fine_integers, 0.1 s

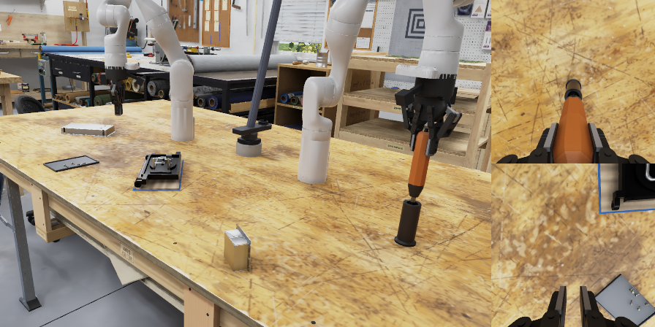R 375 -300 931, 0 0 -100, 71 70 0, 15. L 256 714 1001, 0 1 -100, -36 -93 -1, 32. Camera 1137 976 1203, -72 -62 -31, -67 74 5
37533,-30001,93124,-12163,-28945,12,1501,25579,71414,100052,-30823,5750,56,3212

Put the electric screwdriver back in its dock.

37533,-29992,93126,-12162,-28945,12,1500,25581,71410,98852,-30805,5738,40,0
